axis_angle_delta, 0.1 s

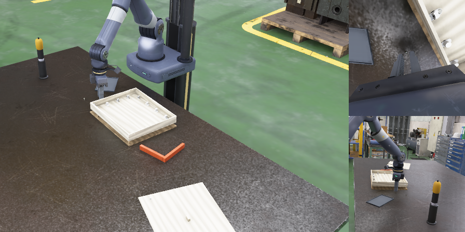R 514 166 31, 0 0 -100, 37 93 0, 17. Base. Camera 1514 1663 1062, -60 -59 -54, -73 68 5

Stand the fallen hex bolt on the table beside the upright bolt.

position: 0.0 -0.1 -0.2; rotation: -0.02 0.02 1.00 3.0
base: 0.0 0.0 0.0
